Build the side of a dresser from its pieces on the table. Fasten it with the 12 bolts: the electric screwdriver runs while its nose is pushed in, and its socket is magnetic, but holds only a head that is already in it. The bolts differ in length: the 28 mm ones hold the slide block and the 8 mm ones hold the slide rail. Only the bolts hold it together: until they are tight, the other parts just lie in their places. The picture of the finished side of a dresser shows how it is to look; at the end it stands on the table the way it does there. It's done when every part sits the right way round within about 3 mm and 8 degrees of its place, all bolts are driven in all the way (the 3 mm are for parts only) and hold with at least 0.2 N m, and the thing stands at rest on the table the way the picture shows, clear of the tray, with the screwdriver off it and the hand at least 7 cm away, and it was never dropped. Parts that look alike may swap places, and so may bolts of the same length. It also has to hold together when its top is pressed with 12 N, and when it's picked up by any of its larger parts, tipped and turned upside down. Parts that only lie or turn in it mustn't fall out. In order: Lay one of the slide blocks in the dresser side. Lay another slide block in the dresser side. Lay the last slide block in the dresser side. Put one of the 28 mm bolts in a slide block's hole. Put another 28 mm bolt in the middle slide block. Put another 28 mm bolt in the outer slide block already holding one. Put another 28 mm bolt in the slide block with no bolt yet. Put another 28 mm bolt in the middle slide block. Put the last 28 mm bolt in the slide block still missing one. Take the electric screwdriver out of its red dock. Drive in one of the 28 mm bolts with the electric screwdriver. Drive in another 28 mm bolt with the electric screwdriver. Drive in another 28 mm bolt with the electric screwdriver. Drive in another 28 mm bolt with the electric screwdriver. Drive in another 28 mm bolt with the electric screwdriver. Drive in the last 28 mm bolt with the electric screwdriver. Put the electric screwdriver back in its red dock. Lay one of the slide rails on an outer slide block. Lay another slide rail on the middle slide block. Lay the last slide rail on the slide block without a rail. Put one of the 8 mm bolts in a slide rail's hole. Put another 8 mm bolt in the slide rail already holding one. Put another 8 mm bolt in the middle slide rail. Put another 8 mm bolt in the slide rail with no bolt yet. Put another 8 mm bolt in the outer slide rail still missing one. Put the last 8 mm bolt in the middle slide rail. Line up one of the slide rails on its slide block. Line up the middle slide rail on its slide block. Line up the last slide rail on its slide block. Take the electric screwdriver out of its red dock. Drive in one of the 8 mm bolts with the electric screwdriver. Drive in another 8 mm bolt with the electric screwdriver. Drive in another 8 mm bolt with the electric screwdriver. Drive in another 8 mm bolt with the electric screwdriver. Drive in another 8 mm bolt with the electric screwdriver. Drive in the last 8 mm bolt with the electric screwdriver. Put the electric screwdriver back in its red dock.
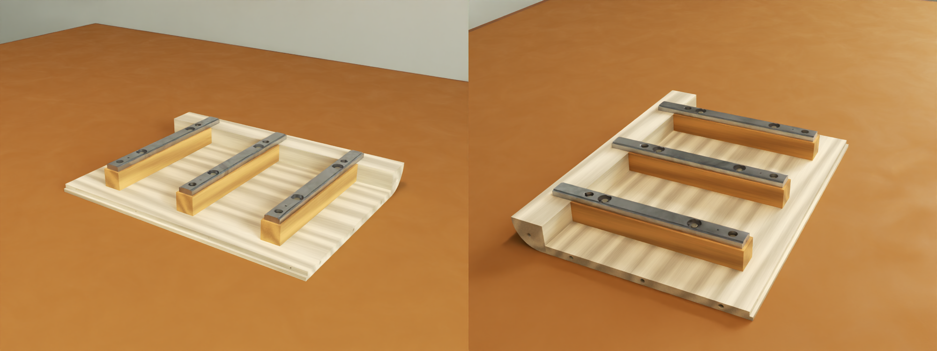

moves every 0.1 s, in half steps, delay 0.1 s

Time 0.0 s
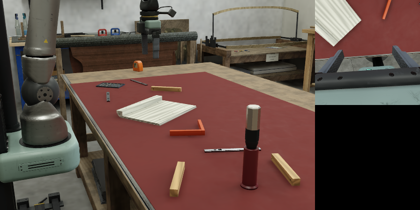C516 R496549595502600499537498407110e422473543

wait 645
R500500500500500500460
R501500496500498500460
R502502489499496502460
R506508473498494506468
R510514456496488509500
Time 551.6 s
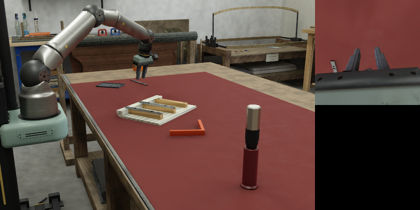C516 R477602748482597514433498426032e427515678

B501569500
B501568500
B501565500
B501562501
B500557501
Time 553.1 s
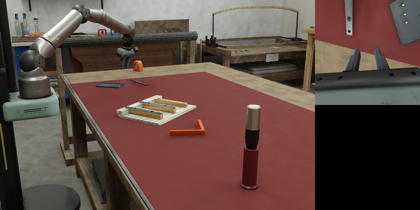C516 R450602819482597514433498426032e401515745

hold
R500500500
hold
hold
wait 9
R505500496498502499500
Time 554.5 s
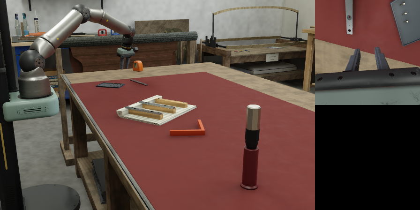C516 R450602819482597514433498426032e401515745

R513502494497504498500
R528508487494508494500
R540516479491512492500
R556524470487516487500
R565534467486518486500
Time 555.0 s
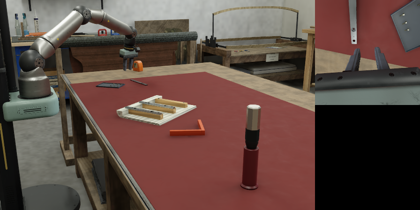C516 R459605814489599509426498432032e403518747

R564542468484518487500
R558546471486516488500
R542540477489512491500
R526532486492508494500
R514520493
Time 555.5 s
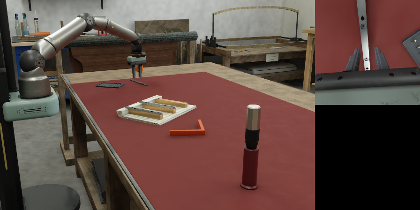C516 R473616807498600498418498443032e406528750

R507510497498502499500
R503502499
hold
hold
R500500500
hold
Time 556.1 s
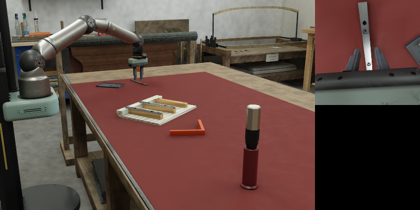C516 R474617807499600497417498444032e407529751

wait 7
R500504500
R500510500
R500518500
R499522502
R499518502
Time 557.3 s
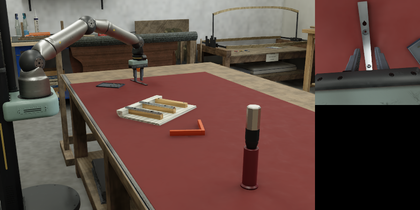C516 R474620807499600497417498444032e407531751

R499512502
hold
hold
R500500500500500500468
hold
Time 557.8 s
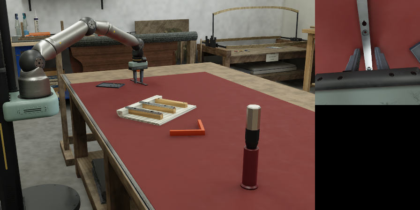C516 R473622807499600497417498444016e407532752

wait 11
R500498500
R500496500
R501488498
R503480495501496498500
R503474488500490500500
R506472480500484500500
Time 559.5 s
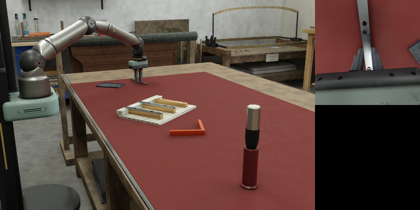C516 R474619806499600497419498442016e407529750

R510472471500478500500
R512478460500470500500
R517482453500466500500
R518484452500464500500
R516488451499464502500
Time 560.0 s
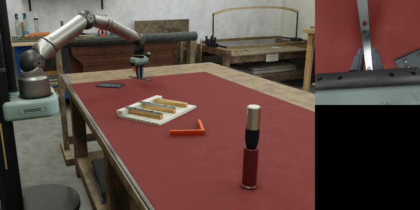C516 R477613797500600498437498423016e409520743

R516490451499464502500
R516492451500464500500
R515492452500462500500
R514492454500462500500
R516492451500464500500
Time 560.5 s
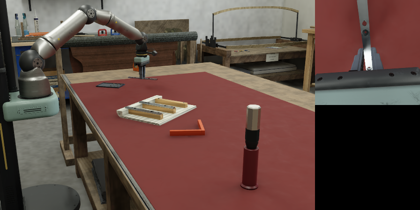C516 R481611784501600498468498405016e412514735

R516494451500464500500
R516494451500464500500
R516494451500464500500
R516492451500464500500
R516494451500464500500
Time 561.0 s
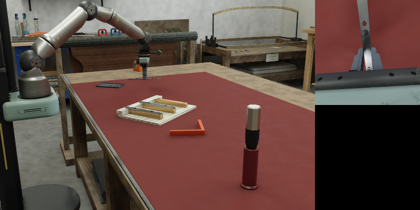C516 R485609771502600498502498400016e415509726

R517494453500464500500
R517494453500462500500
R516496451500462500500
R516496451500464500500
R518496452498464499500
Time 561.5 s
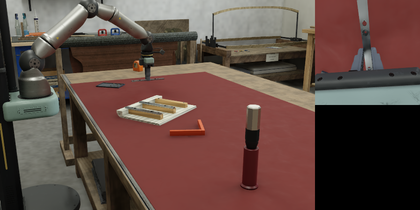C516 R489608758502600499537499407016e418507716

R515496452500464500500
R515496452499464502500
R515496452500464500500
R515498452500464500500
R516496451500464500500
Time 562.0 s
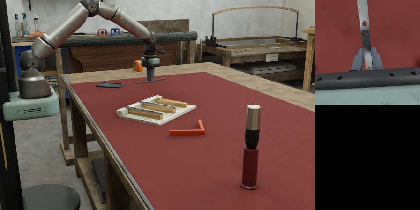C516 R492607745503600500567498426016e421505707

R518498452500462500500
R516498451500462500500
R516498451500464500500
R515498452500464500500
R516498451500464500500
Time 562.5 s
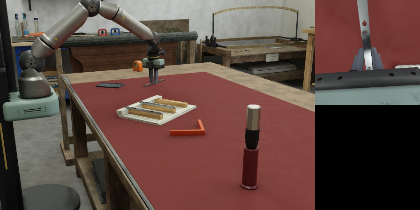C516 R496607732502600501589499454016e424505698

R516500451500464500500
R516500451500464500500
R515498452500464500500
R516498451498462499500
R517500453500462500500
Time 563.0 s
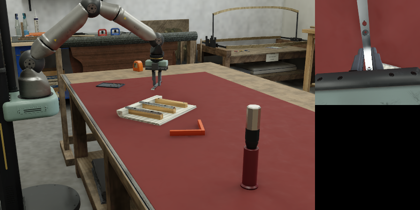C516 R499606718502600502599499487016e426506689

R517502453500464500500
R516500451500464500500
R516500451500464500500
R515502452500464500500
R515502452500464500500
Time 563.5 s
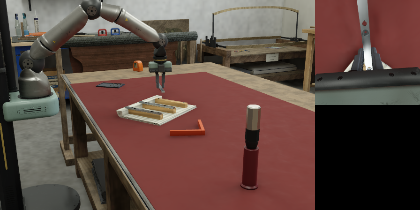C516 R503607704501600502597499523016e428508680

R518500452501464498500
R518500452501464498500
R515502452500462500500
R515504452500462500500
R516504451500464500500
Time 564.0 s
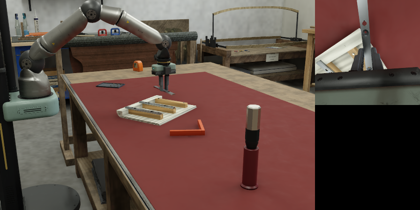C516 R507607690500600503583498555016e430511670

R516504451500464500500
R514508454500466500500
R513512458498468499500
R510514466498474499500
R508516477500482500500
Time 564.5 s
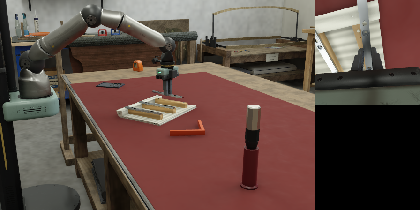C516 R511610677499600502561498579016e432516663

R506512484500490500500
R502508494500496500500
R501504498
hold
hold
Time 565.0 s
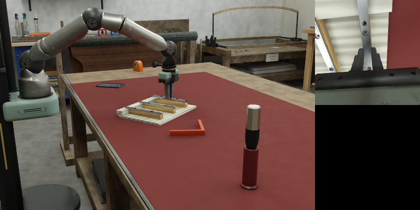C516 R513613674499600503556498583016e433518662

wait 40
R500500500
R500502500
R499504502
R499506502
R500508500
R500508500
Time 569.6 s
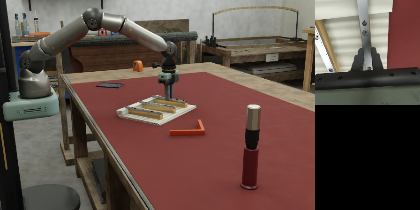C516 R512614674499600503556498583016e433519662

R500506500
hold
hold
hold
hold
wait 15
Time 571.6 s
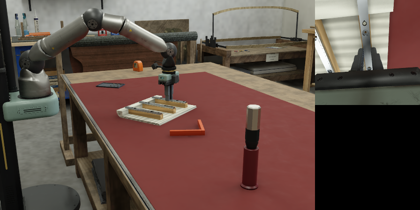C516 R512614674500600503556498583016e433519662

hold
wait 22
R500504500500500500515
R500504500500500500512
hold
hold
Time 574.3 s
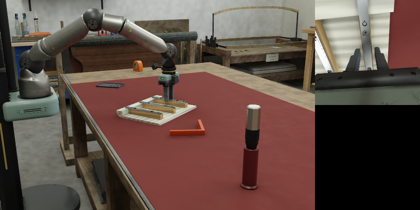C516 R512615674499600503556498583028e433519662

hold
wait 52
R500498500
R500496500
R499488502
R496478507500502500500
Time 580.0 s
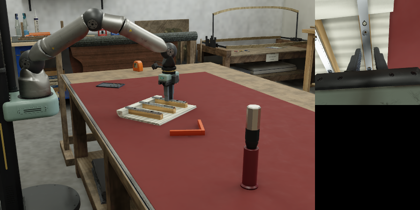C516 R512614674500600503556498583028e433518662

R488472518500506500500
R477470535500510500500
R465474553500516500484
R455480571502522501500
R449486581502524501500
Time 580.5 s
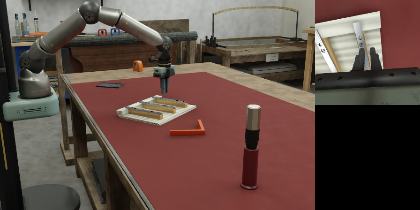C516 R505607686500600503566498575012e427509667

R444490588500526500500
R441494588499526502500
R441498588499528502500
R441500588500528500500
R440498590500526500500
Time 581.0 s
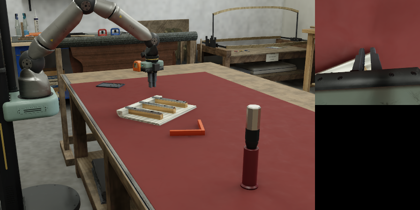C516 R489605711501600502583498556012e420499680

R441498588500526500500
R440500590502528501500
R440502590502528501500
R441506588500526500500
R441506588500526500500
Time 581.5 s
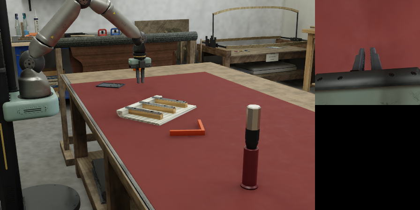C516 R473606736501600502594498533012e414494694

R441508588500526500500
R442508591500526500500
R442510591500528500500
R441510588502528501500
R441510588502526501500
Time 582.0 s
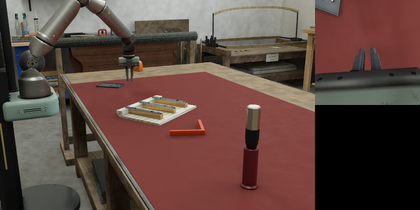C516 R457608761502600502600498508012e408494708

R442512587500526500500
R442516587500526500500
R445520583500526500500
R450524575500524500500
R458526563500518500500
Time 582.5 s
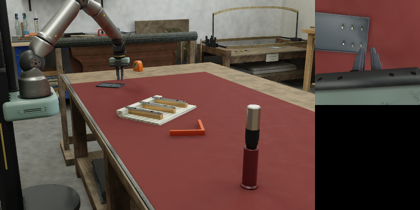C516 R442613784502600501599498483012e404498724

R471524543500512500500
R483520525502508501500
R492514512
R498508503
R500502500500500500500
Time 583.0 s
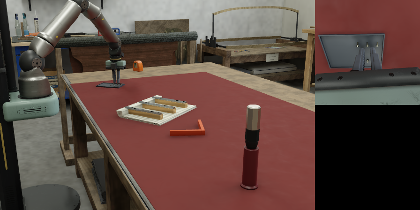C516 R438618791502600501597498477012e403501730

hold
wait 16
R500502500
R500504500
R502508501
R502512501
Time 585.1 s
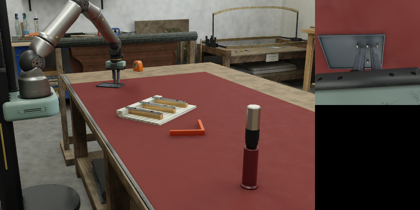C516 R438619791502600501597498477012e403502730

R501514503
R499510502
R500506500
hold
hold
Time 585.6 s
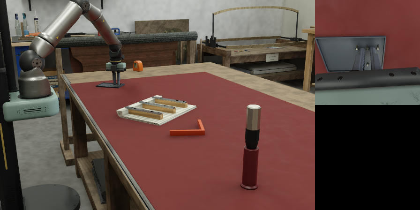C516 R438621791502600501597498477012e404503731

hold
hold
hold
hold
hold
hold
hold
hold
hold
R500500500500500500488
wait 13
R500498500
R500496500
R501490498
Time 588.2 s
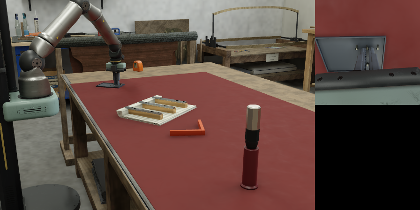C516 R438621791502600501597498477006e404503731

R504482493497500501500
R513476480494498501500
R526472464489496502500
R541470446483494503500
R549472429478492504500
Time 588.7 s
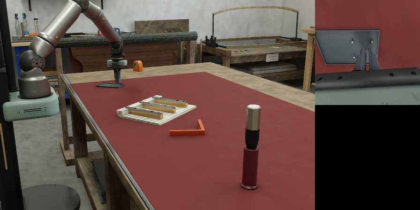C516 R442615785501600495598498479006e405501727

R557476418475492505500
R560480413472492506500
R563484409472492506500
R563486409473490504500
R563486409472490503500
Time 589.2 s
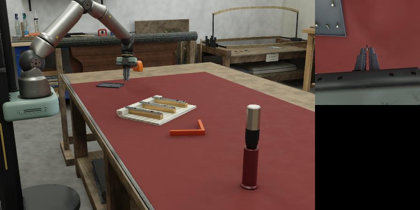C516 R458609762497596472599499487006e410503723

R561488411472492503500
R561488411472492503500
R563488409472490503500
R564490411471490500500
R564492411471490500500
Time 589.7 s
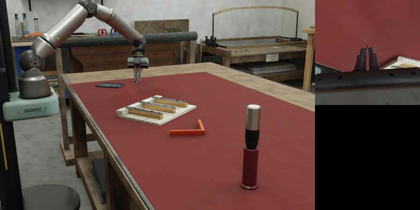C516 R475606737498585448600500496006e417509722

R563494412471490500500
R564494411471490500500
R563494409472490498500
R563496409472490498500
R561498411472490498500
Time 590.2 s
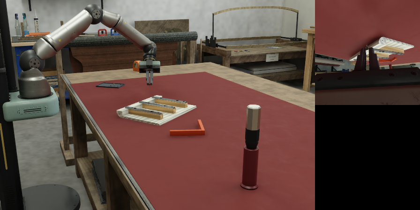C516 R492605712503569427600500505006e424518721

R561500411472490498500
R563500409473490497500
R563500412473490497500
R562502414472490496500
R559506414472490496500
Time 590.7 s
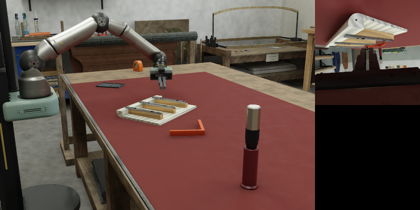C516 R509605687511547413599501513006e432529719

R555512421476490496500
R547516433481492497500
R534520453486494496500
R522520471491496496500
R510514485496498499500
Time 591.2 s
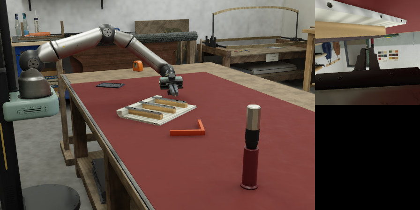C516 R522609668518530406598501519006e439542716

R504510493
hold
hold
hold
hold
hold
